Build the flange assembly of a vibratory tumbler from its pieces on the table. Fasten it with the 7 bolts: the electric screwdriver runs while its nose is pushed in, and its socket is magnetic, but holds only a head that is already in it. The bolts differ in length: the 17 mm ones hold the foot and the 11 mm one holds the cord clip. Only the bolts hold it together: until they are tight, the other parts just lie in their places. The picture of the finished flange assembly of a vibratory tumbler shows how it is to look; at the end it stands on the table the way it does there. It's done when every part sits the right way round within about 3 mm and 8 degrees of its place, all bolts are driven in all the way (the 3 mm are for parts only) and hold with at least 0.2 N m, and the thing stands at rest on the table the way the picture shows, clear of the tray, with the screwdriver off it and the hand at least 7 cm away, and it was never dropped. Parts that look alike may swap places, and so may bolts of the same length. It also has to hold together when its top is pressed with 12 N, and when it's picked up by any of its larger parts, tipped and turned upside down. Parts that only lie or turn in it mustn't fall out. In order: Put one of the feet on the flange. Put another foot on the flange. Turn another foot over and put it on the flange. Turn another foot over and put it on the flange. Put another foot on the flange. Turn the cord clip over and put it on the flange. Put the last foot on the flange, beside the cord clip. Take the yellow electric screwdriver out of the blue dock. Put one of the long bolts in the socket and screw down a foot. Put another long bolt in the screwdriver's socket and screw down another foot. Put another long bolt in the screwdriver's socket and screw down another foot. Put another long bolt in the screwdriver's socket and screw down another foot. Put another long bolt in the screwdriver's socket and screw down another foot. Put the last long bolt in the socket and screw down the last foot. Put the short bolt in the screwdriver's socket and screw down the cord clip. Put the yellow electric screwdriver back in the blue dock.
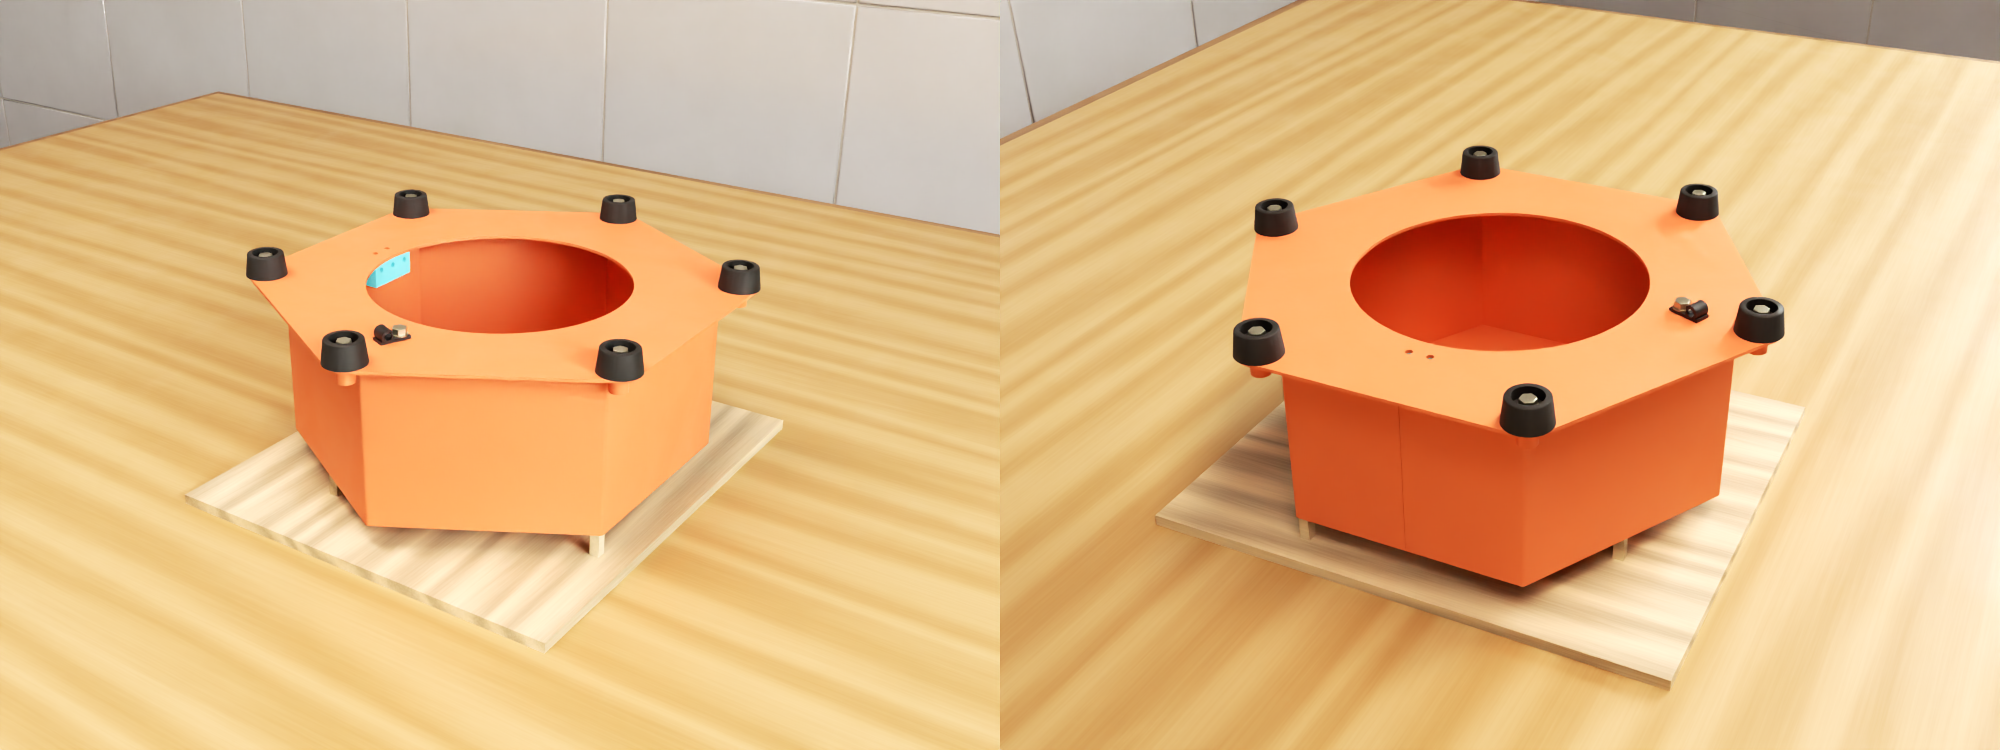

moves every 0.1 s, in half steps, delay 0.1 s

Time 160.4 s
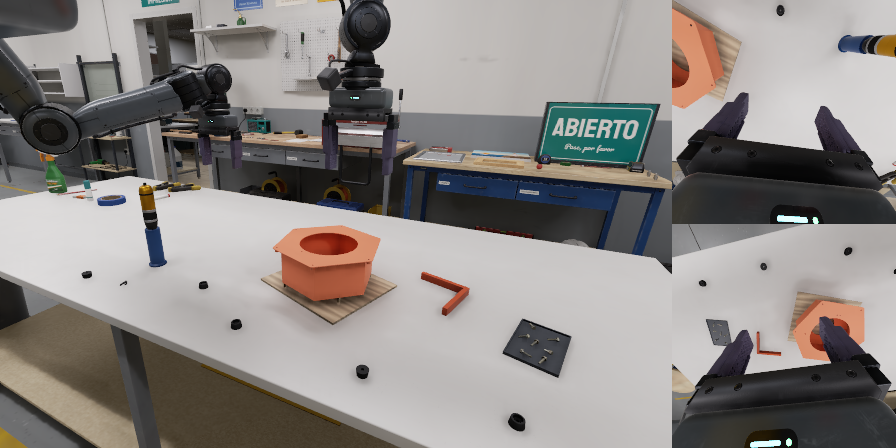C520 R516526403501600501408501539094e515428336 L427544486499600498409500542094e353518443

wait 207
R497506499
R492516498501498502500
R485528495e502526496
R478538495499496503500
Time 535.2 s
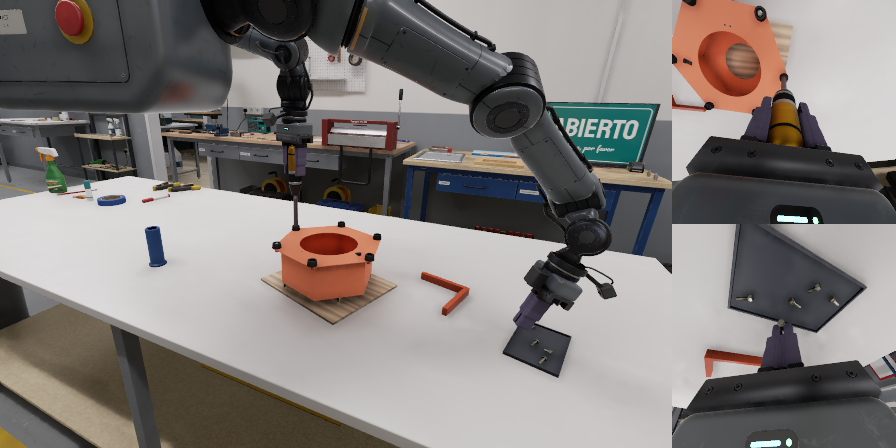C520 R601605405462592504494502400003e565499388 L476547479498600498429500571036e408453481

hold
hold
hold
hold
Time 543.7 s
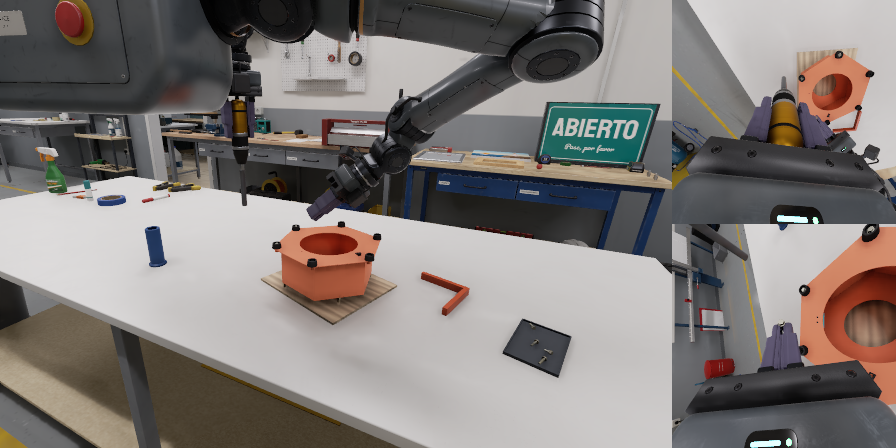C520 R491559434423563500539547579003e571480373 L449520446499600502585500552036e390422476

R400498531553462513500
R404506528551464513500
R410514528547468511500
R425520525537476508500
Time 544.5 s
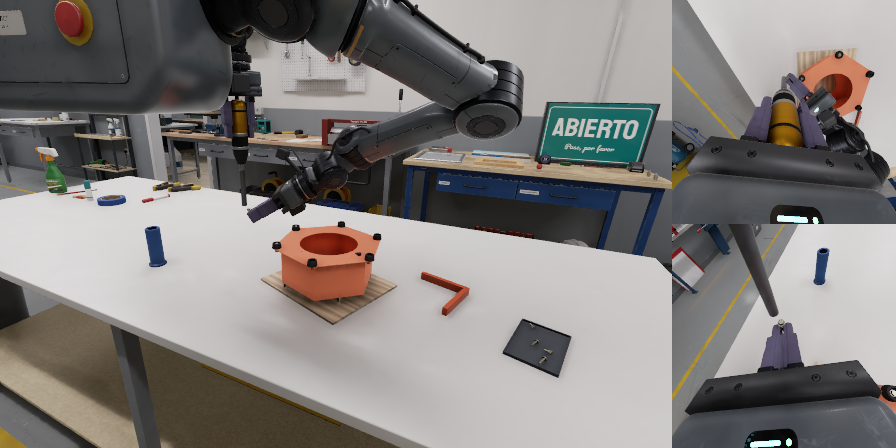C520 R458567445415553500498498600003e563501396 L449520446499600502585500552036e390422476

hold
R502500500
hold
hold
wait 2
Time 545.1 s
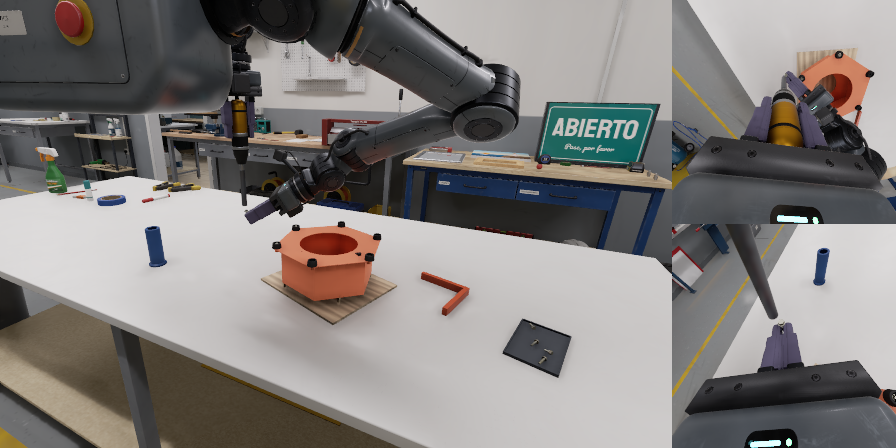C520 R457567445415553500498497600003e562502397 L449520446499600502585500552036e390422476

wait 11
L500500502
L503506508
L503512510
L500512506
L500508502
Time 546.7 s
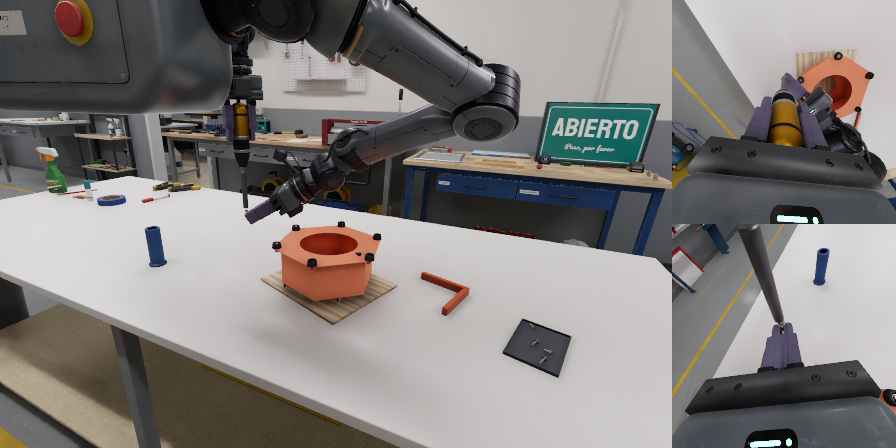C520 R457567445415553500498497600003e562502397 L449523448499600502585500552036e390423477

hold
hold
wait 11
L500500502
L500502500
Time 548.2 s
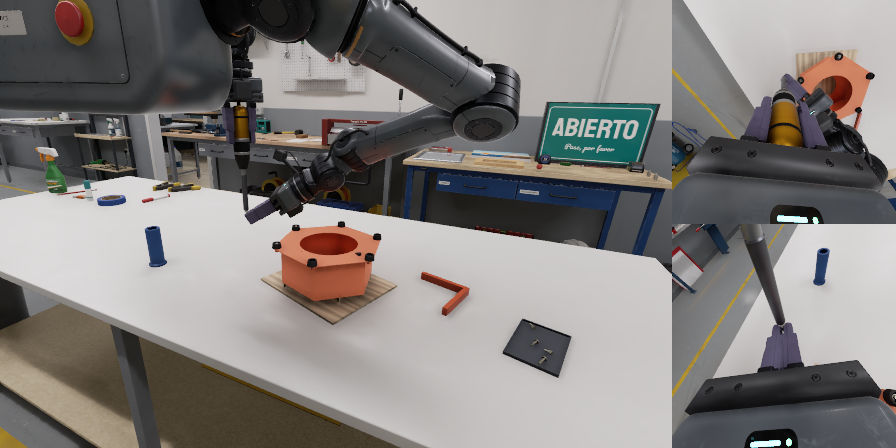C520 R457567445415553500498497600003e562502397 L449523448499600502585500552036e390424477

L500504500500502500500
R500498500 L500502500500514500500
L502500500500528500500
R500496502500500502500 L502500500500538500500
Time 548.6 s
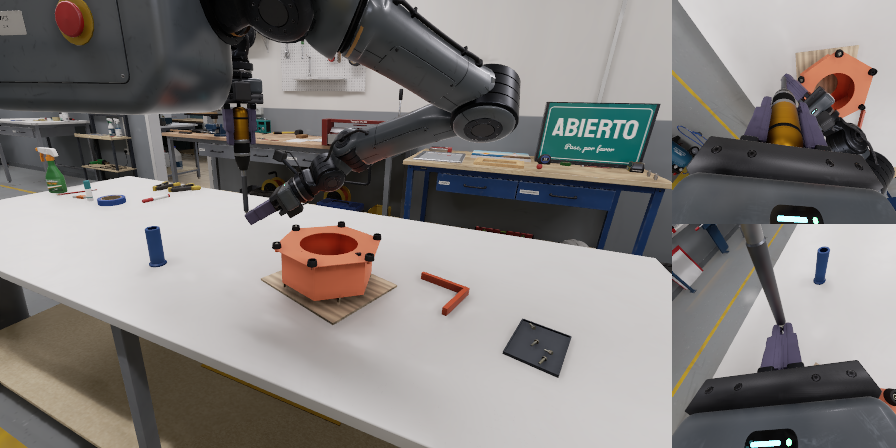C520 R457567444415553500498497600003e562502397 L449524448499600501589500545036e390424477

L500502500500546500500
L500498500500550500500e501488492
L500498498500548500500
L500498500500546500500
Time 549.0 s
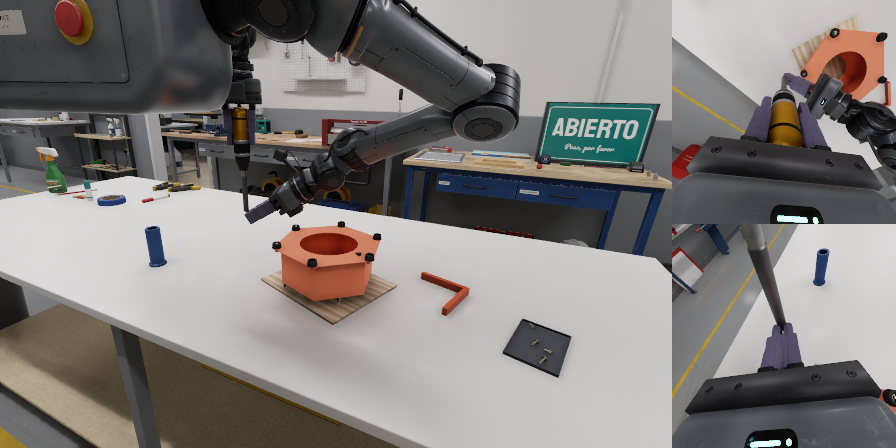C520 R457567445415553500498497600003e562502397 L450524449500600502599500512036e391422476

L500498500498538500500
R500500500 L500500500
L500502500500498500500
L502502498500494500500
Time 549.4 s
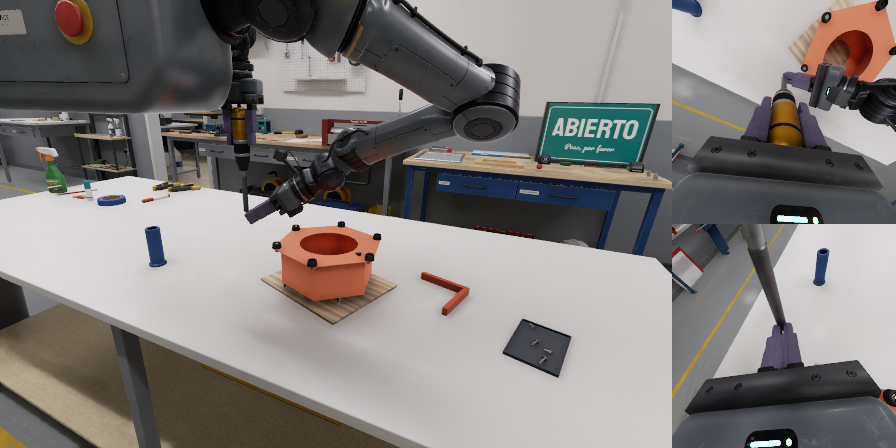C520 R457567445415553500498497600003e562502397 L450524449500600502600500491036e391421475

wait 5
L500500500
hold
hold
hold
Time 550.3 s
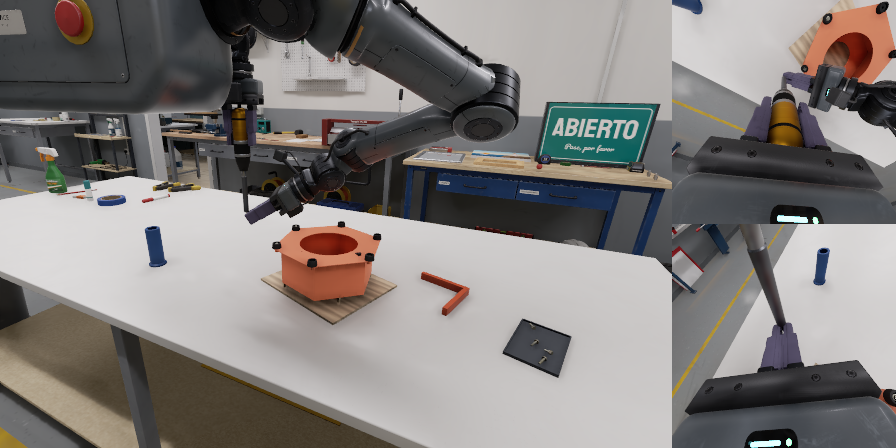C520 R457567445415553500498497600003e562502397 L450525449500600502600500493036e391421475

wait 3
L500500500498504500500
L500500500498524500500e500490494
L500498500500546500500
L500498498500558500500
L502500500498554500500
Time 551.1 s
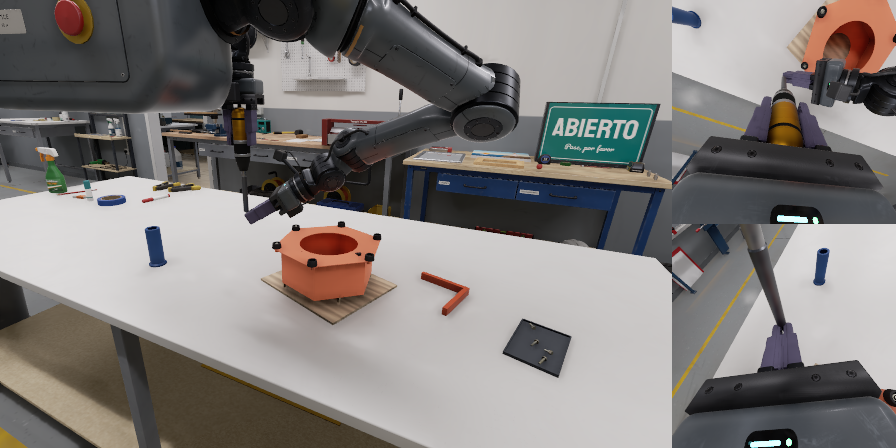C520 R457567445415553500498497600003e562502397 L451524449500600502598500481036e392419474

hold
L500500500500502500500
L500500500500494500500
L500500500
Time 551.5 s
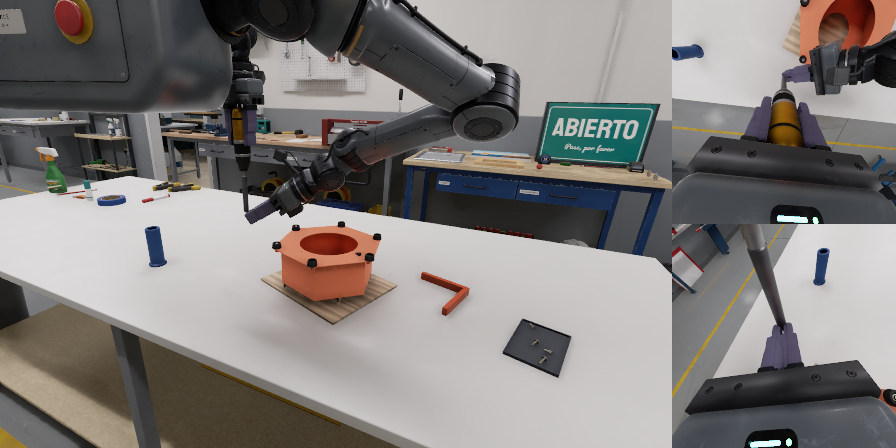C520 R457567445415553500498497600003e562502397 L452524449501600502589500454036e392419473

hold
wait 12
R500500500500500500514 L500502500
R500500500500500500507
hold
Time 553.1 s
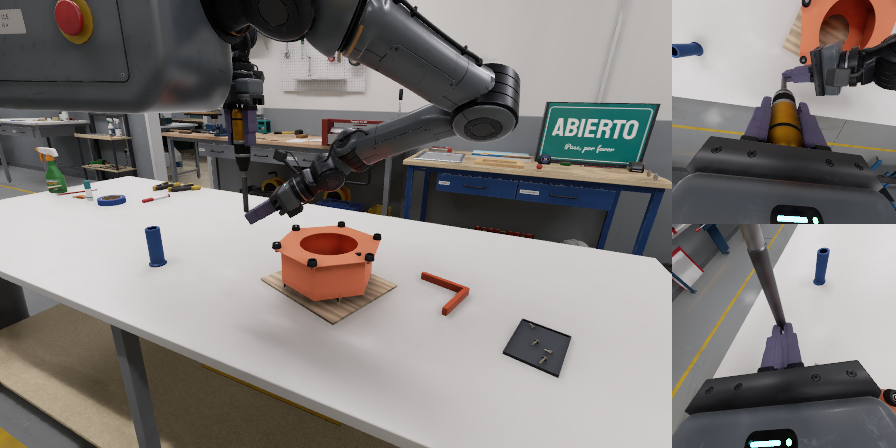C520 R457567445415553500498497600003e562502397 L452525449501600502589500455036e392419473

hold
hold
hold
hold
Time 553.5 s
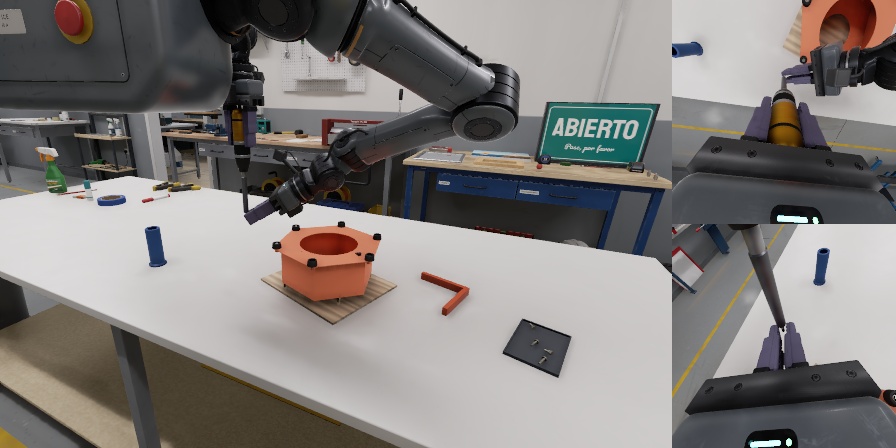C520 R457567445415553500498497600009e562502397 L451525449500600502589500455036e392419473

hold
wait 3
L500486500
L500472500
L500468502
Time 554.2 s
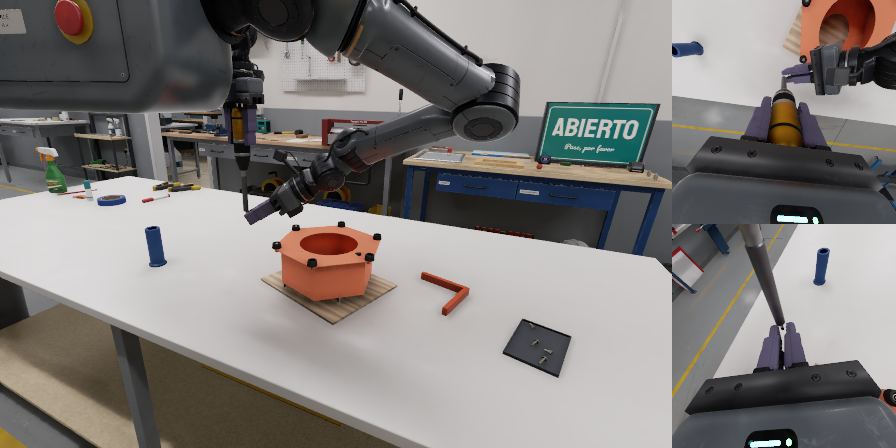C520 R457567444415553500498497600009e562502397 L452523449500600502589500455036e392419473

L498472500
L500480500
hold
hold
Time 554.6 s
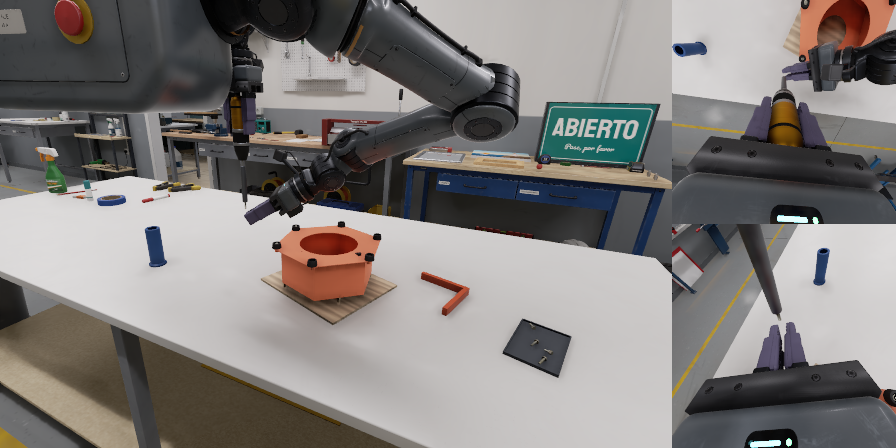C520 R457567444415553500498497600009e562502397 L451518449500600502589500455036e389416472

hold
hold
hold
hold
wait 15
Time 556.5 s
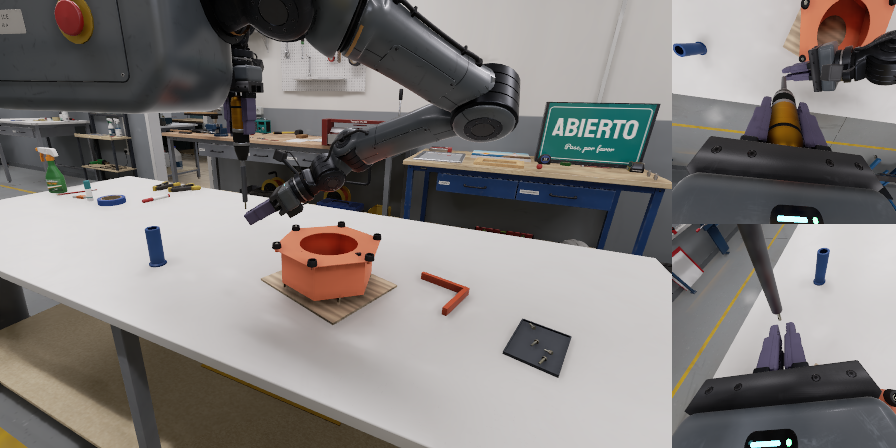C520 R457567444415553500498497600009e562502397 L451519449500600502589500455036e389416472

hold
hold
hold
hold
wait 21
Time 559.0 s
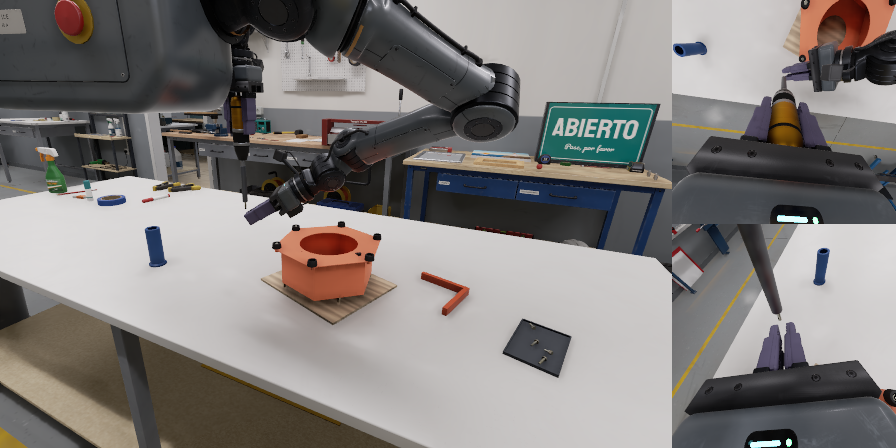C520 R457567444415553500498497600009e562502397 L451519449500600502589500455036e389416472

hold
hold
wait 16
R508494503
R522486507498502498500
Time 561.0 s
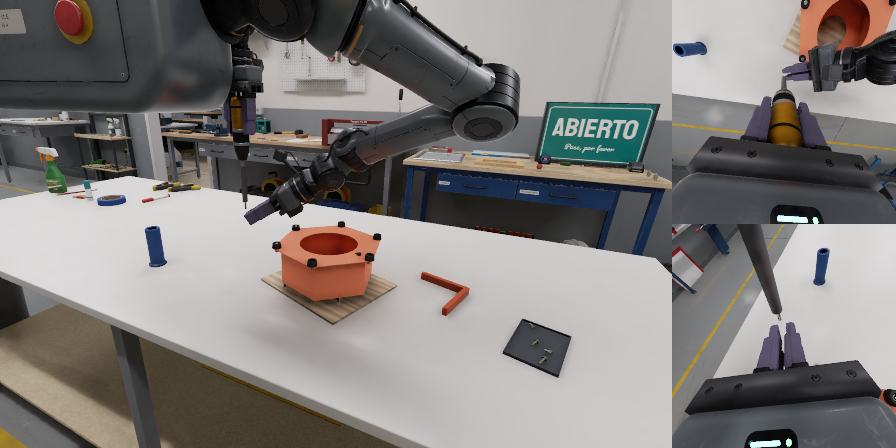C520 R457567445415553500498497600009e562502397 L451519449500600502589500455036e389416472

R539478521496504494500
R555472547491506489500
R566476564487508483500
R573490573485510479500
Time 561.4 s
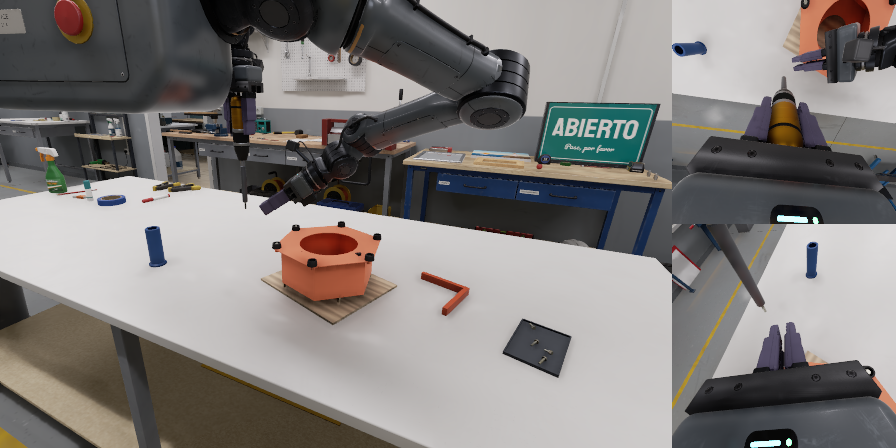C520 R467562451419558500502502600009e564497397 L451519449500600502589500455036e389416472

R577502573484512477500
R579504573484514477500
R583502569484514477500
R588502562486514475500
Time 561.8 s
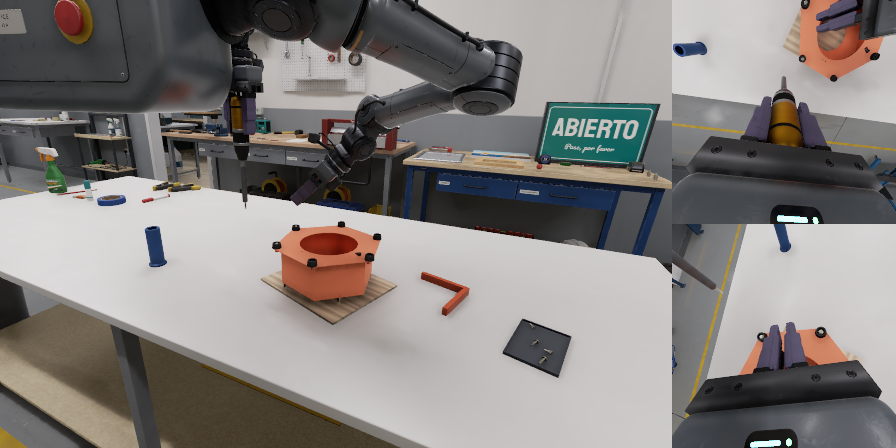C520 R484561467430571500513513598009e564492404 L451519449500600502589500455036e389416472

R592504554486516473500
R597506548486518473500
R601504540486518473500
R604504527488520473500
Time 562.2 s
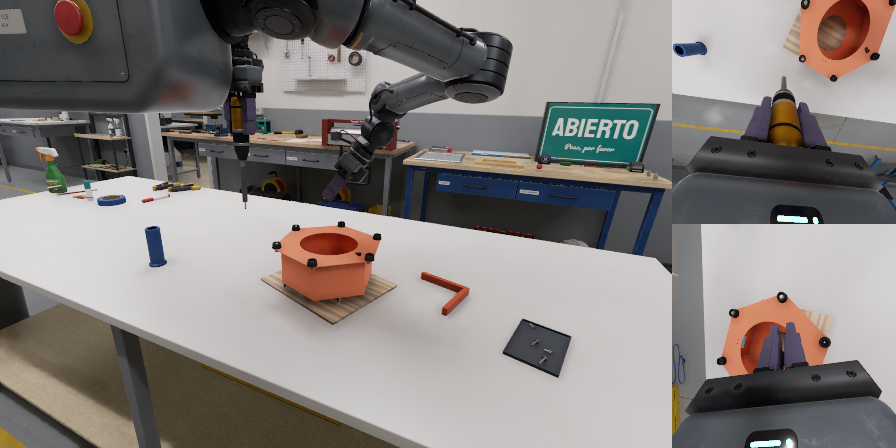C520 R504561479445583500529519594009e562488411 L451519449500600502589500455036e389416472

R607504515488520473500
R608506503488520473500e506468502
R610506495490522473500 Le498496496
R611508485492522472500e513464485
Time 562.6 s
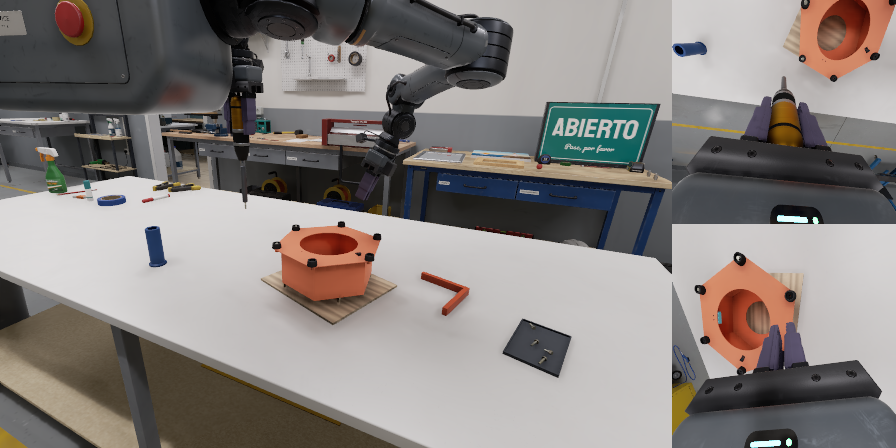C520 R527561481462593499547520586009e563482414 L451519449500600502589500455036e389416472

R607520477494520474500
R595540476495516478500
R581560475495516480500e501506490
R569572477497514482500
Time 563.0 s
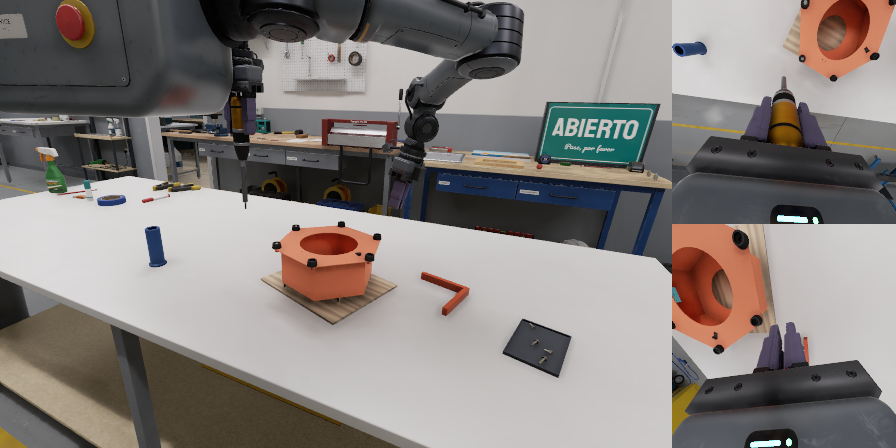C520 R548567476479598499562514577009e565478410 L451518449500600502589500455036e389416471

R565580476499512484500
R562584472499512486500
R560582472499512486500
R557576476499510486500
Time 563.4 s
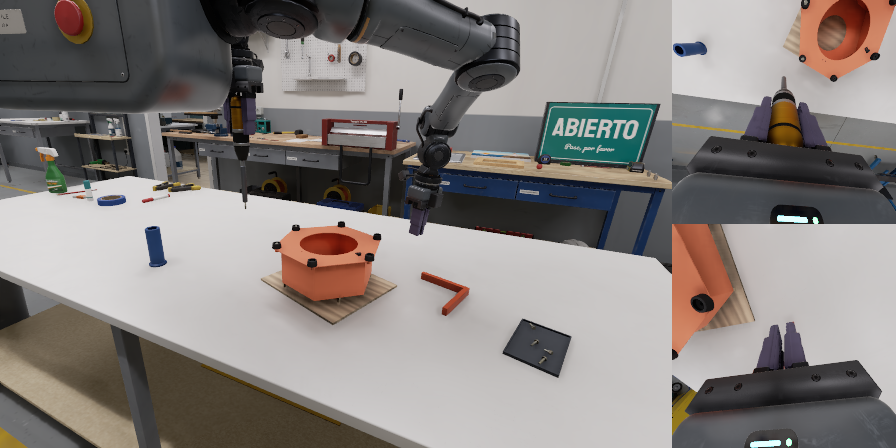C520 R562584470490600498571508570009e565483409 L451519449500600502589500455036e389415472

R549568479501508488500
R541556483501508490500
R531544486499506492500
R523530490500504494500
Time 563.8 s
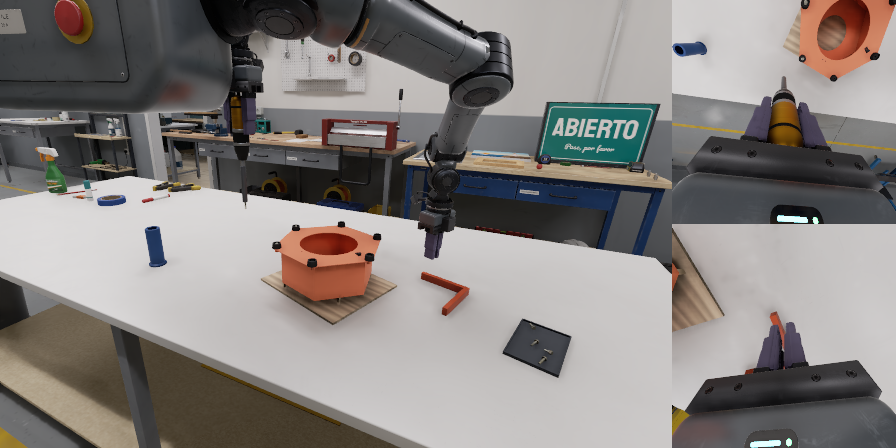C520 R572598466498600498576502565009e563489410 L451519449500600502589500455036e389415472

R514518493
R506506498
hold
hold
hold
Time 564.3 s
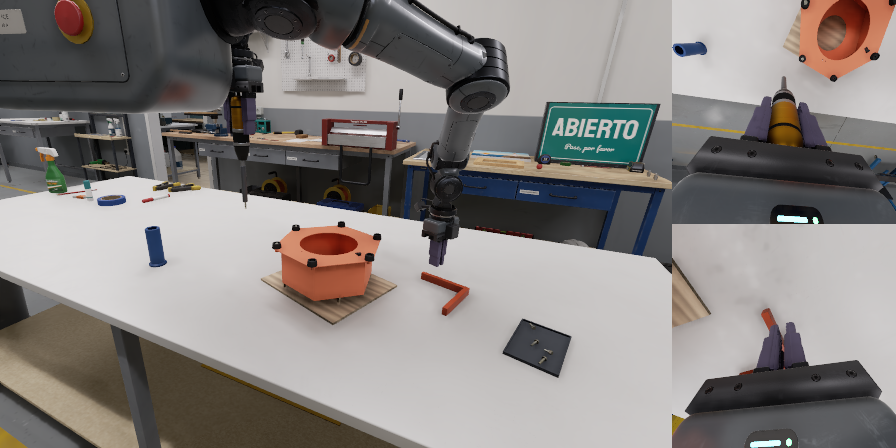C520 R574601465500600498576501565009e562491410 L451519449500600502589500455036e389415472

B500500499
B502500492
B505501481
B509501467
B512501455
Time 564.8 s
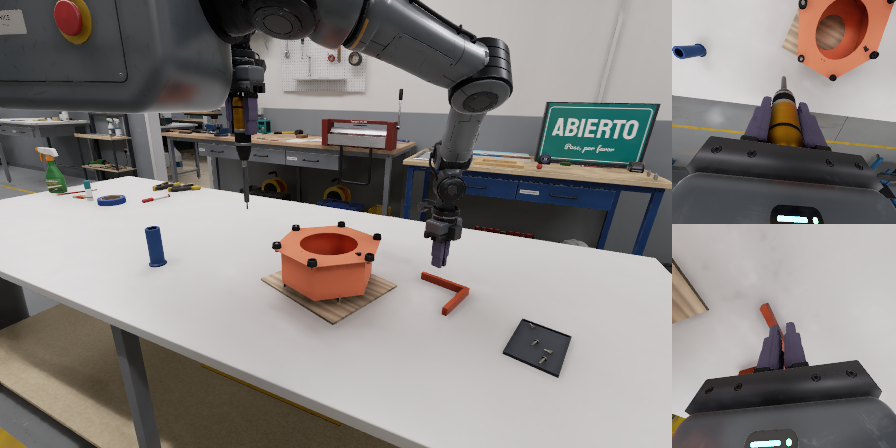C520 R575602463500600498577501563009e563491407 L452519449500600502589500454036e392415474

B515501446
B517502438
B518502431
B519502427
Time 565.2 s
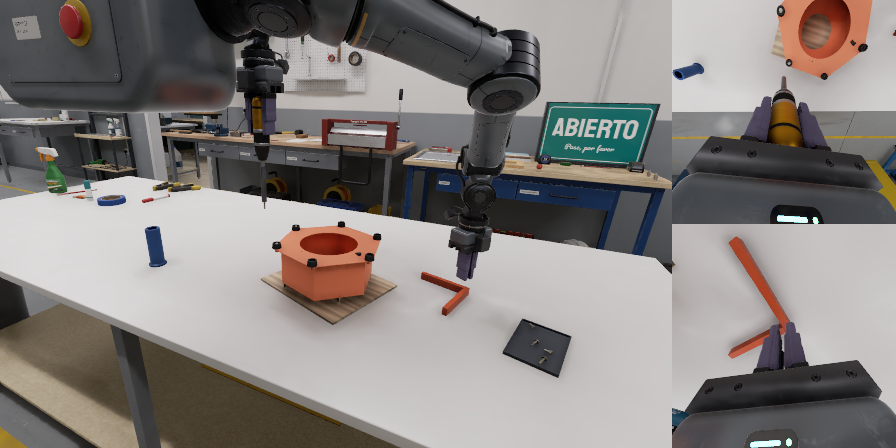C520 R588601443500600498587501549009e566491391 L465518450501600502579500439036e408415484

B520501425
B520501426
B519502430
B517502436
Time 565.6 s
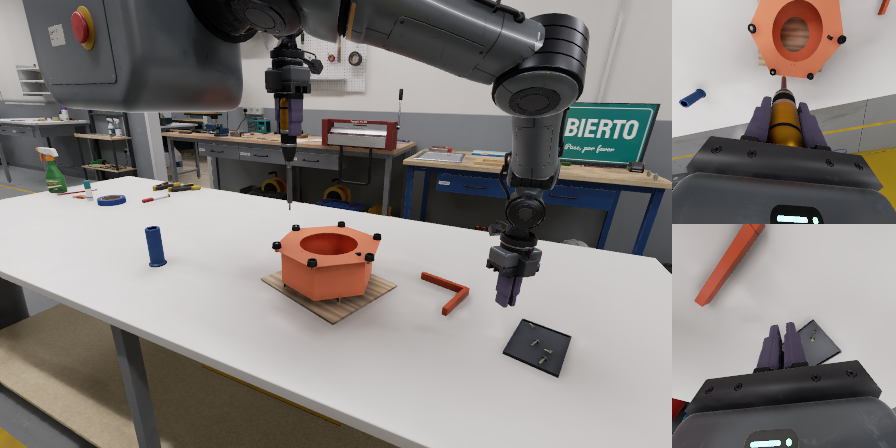C520 R599601412500600499596501528009e566491367 L481518448501600502564500423036e433415493

B515501444
B512501453
B509501464
B506501476
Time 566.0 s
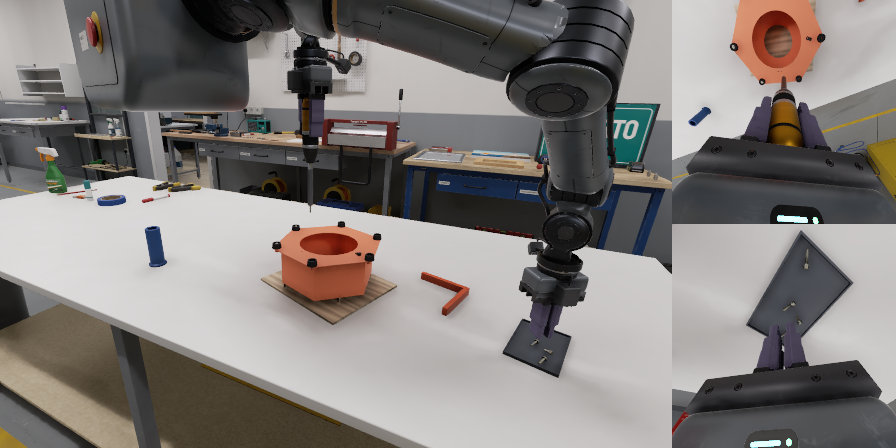C520 R602601390499600499599501512009e562491349 L491518444501600501550500414036e453415497

B503500489
hold
hold
hold
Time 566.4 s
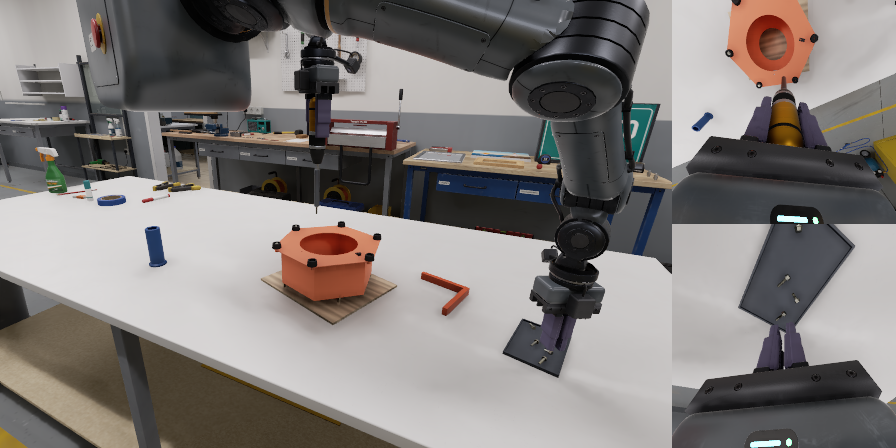C520 R603601381499600499600501506009e560491345 L495518442501600501545500411036e459415497

hold
hold
hold
hold
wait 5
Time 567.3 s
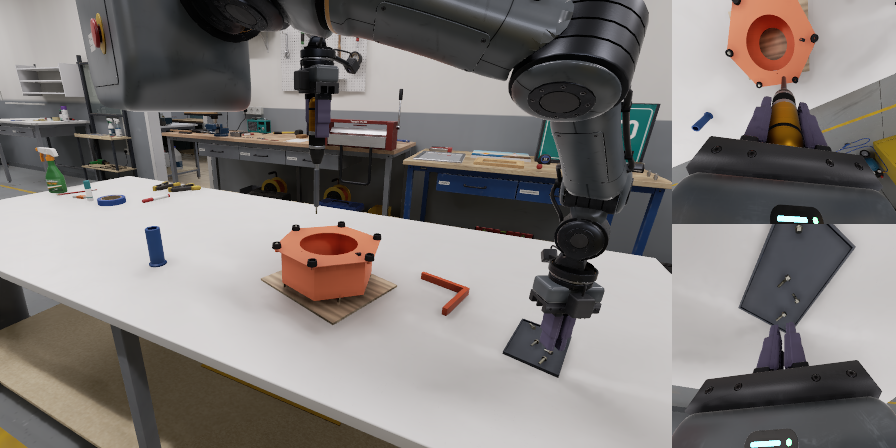C520 R603601382499600499600501506009e560491345 L495519442501600501545500411036e458415497

hold
hold
hold
hold
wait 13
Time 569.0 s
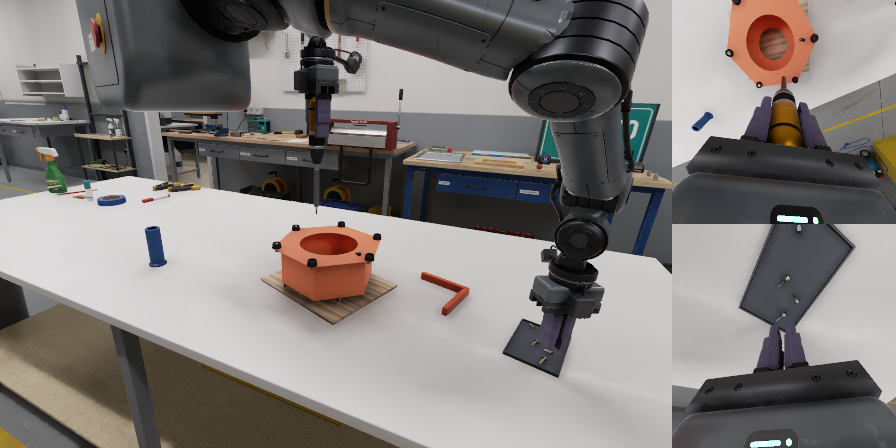C520 R603601382499600499600501506009e560491345 L495519442501600501545500411036e458415497

hold
hold
hold
hold
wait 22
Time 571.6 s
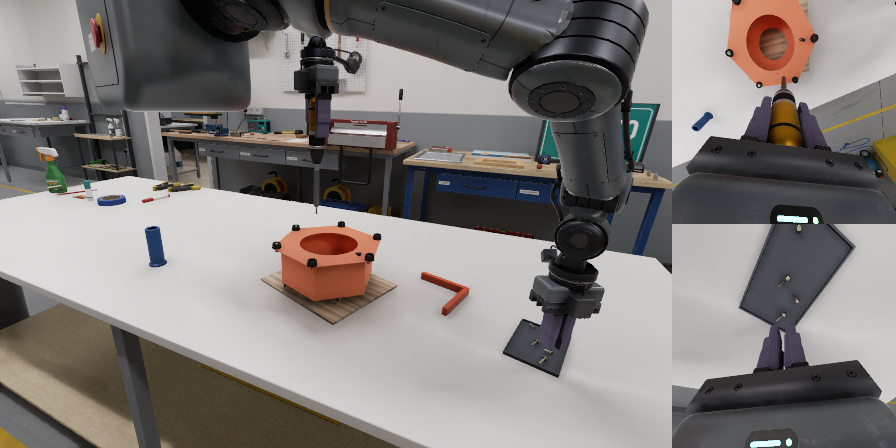C520 R603601382499600499600501506009e560491345 L495519442501600501545500411036e458415497

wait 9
R500500500498508501500 L498506494500506500500
R497500500497520505500 L496516485500516500500
R492500499494538508500 L491532474500530500500
R489500499489554509500 L487544464500544500500
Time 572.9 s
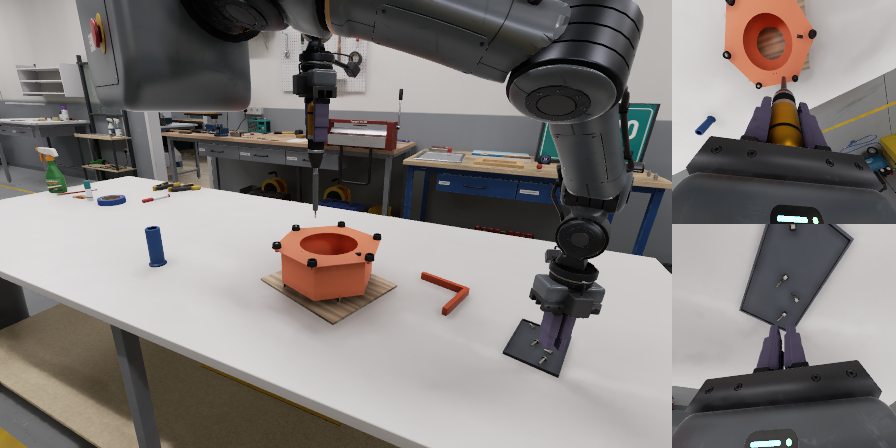C520 R602601382496600497600504495009e560492346 L494521440502600501537500407036e460416496

R487500498487564509500 L483550459500548500500
R487500498485568510500 L482552460500548500500
R489502496482566510500 L486550468500540500500
R489502496481562508500 L489542475497530500500
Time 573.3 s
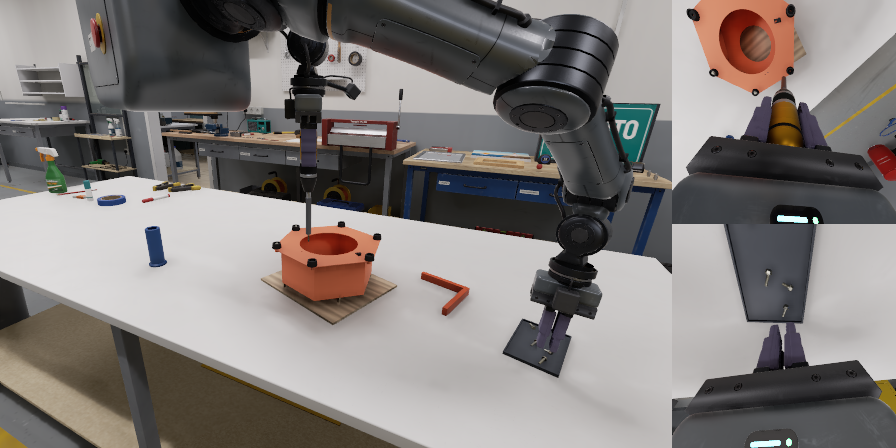C520 R599601383486599491585507448009e561495353 L491533431502600501502501400036e468421488

R489502499484554506500 L494530487497516500500e516512481
R493506501485544504500 L496520495500506500500
R496514498488526502500 L499510498
R497520500494510500500
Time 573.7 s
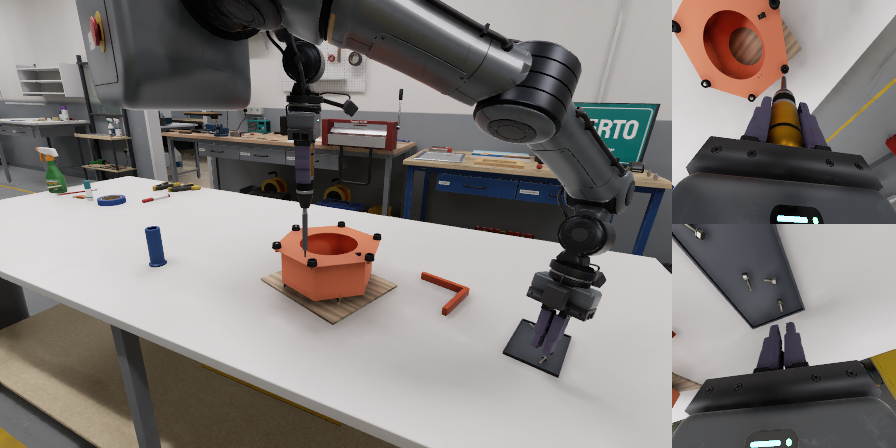C520 R598602383477596486559502420009e560499364 L490540428502600500491500400036e472424484

R499516498
hold
hold
hold
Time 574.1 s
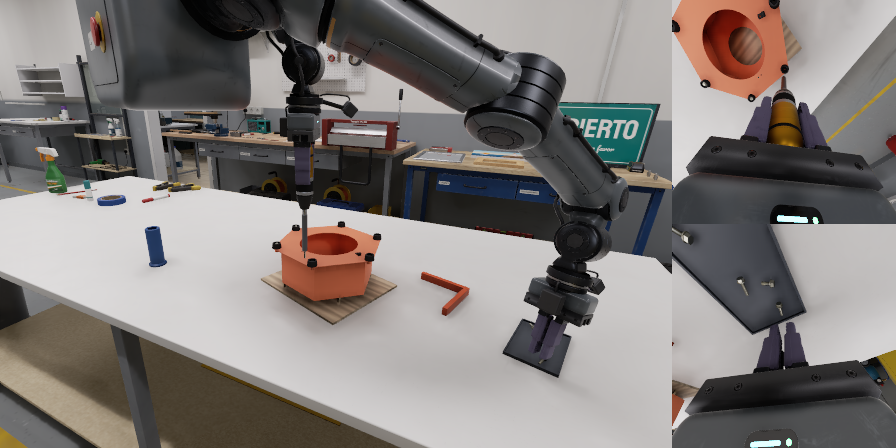C520 R598605383477596485558501418009e559501368 L490540428502600500491500400036e472425483

hold
hold
hold
hold
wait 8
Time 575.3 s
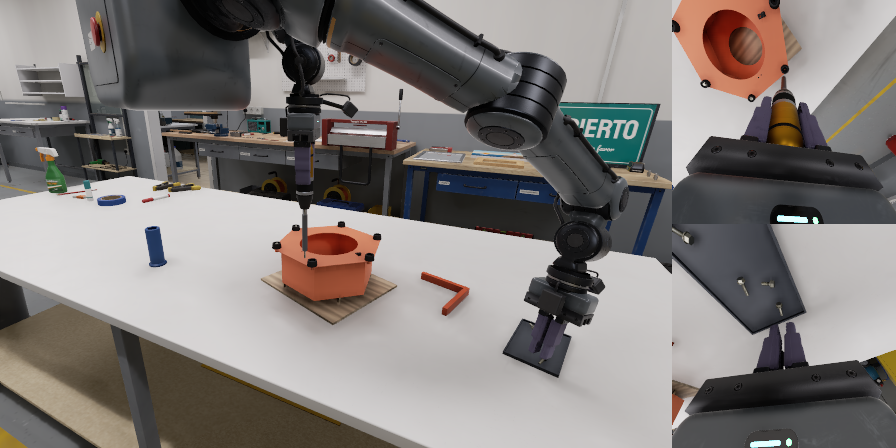C520 R598605383478596485558501418009e559501367 L490540428502600500491500400036e472425483

hold
hold
hold
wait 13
R504506502 L507500499
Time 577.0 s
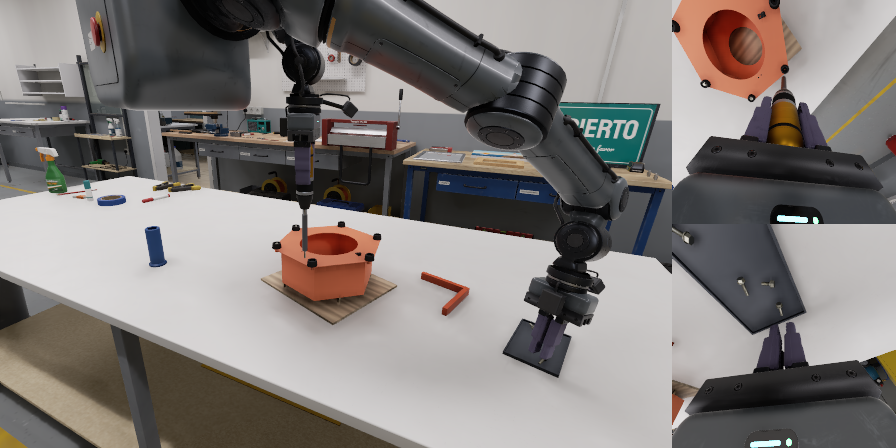C520 R598605383478596485558501418009e559501367 L490540428502600500491500400036e472425483

R508516506501500502500e489518549 L521502497
R508524506e480528569 L524504498
R507522505 L514506501
R508514504 L504506499
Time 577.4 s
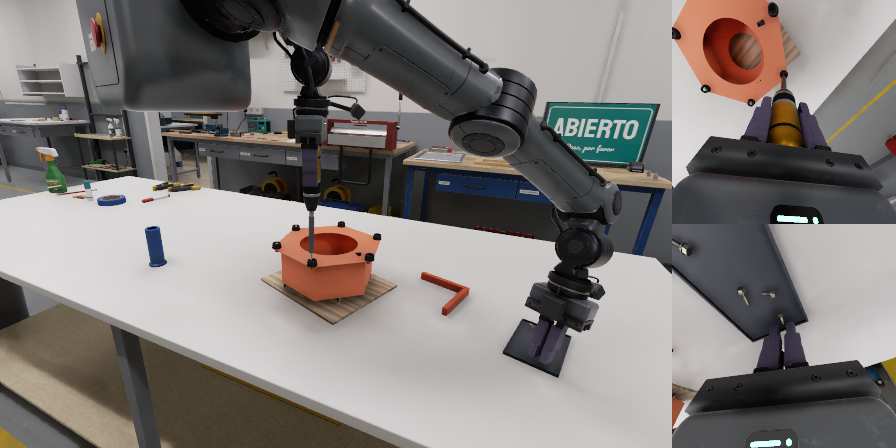C520 R599608384477596486558502418009e556505377 L494541427502600500491500400036e473426482

R507508502499500498500 L502502499
R503504500
R500506497
R500506500
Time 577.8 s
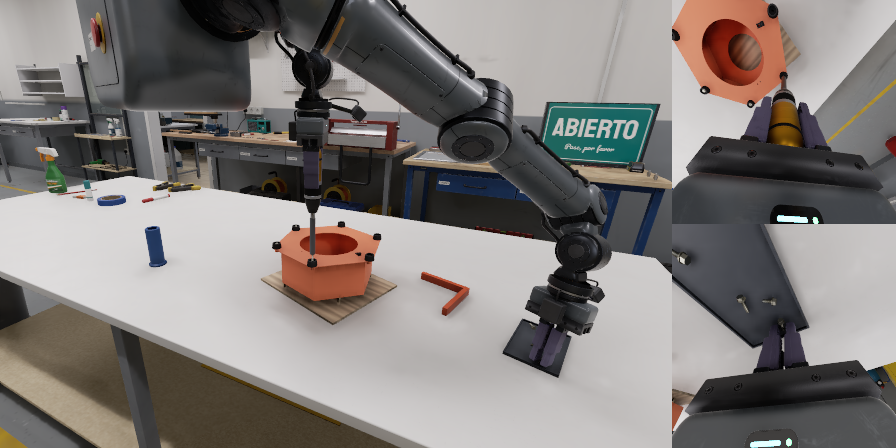C520 R600610385477596486558501418009e554508383 L495542427502600500491500400036e474426482

R498504501
hold
L500498500
hold
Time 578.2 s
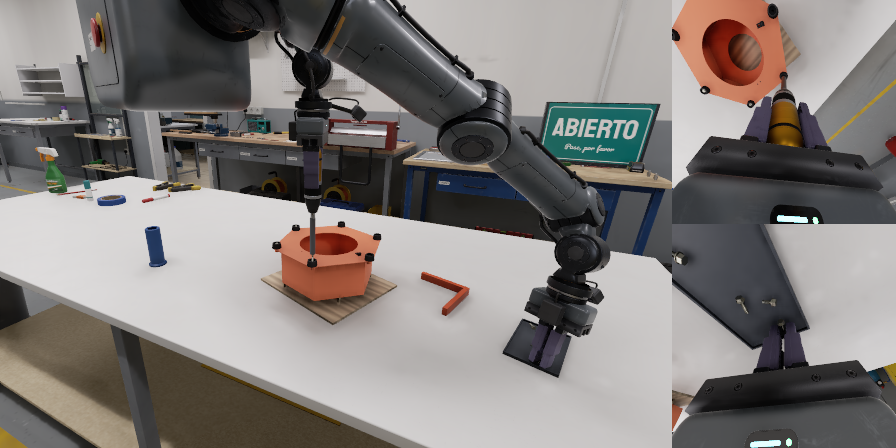C520 R600611385477596486558501418009e553508383 L495542427502600500491500400036e474426482

R500500500500500500491
hold
hold
hold
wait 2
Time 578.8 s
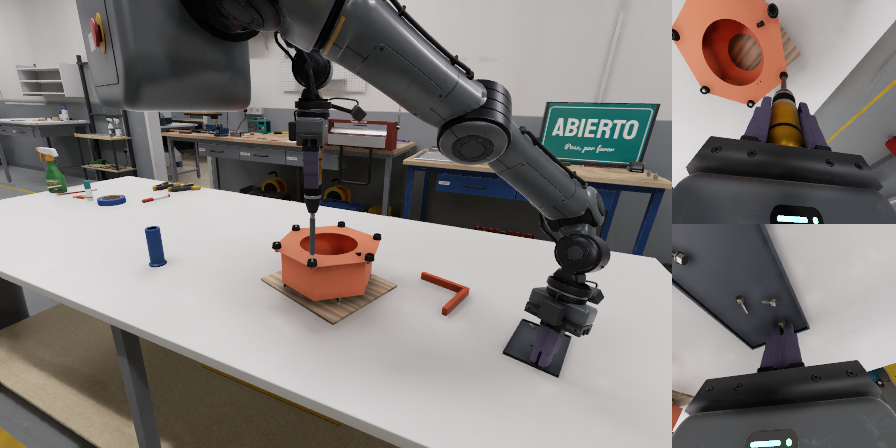C520 R600611385477596486558501418003e553508383 L494542427502600500491500400036e474426482

hold
hold
hold
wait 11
R500496500e506494492
